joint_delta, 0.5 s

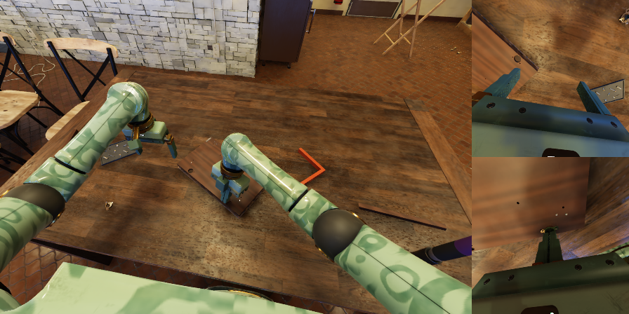R joints 45 -11 -55 59 79 -115 -58, 400 92 810, -23 14 -96, -52 -85 0, 1. L joints 37 37 -25 91 95 -134 73, 485 336 894, 0 0 -100, -4 100 0, 110. Torso joints 367. Base. Camera 129 12 1396, 60 10 -79, 16 -99 0

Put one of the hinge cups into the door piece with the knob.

R485503438560412499570502 L501499500498499500499500 B500500500
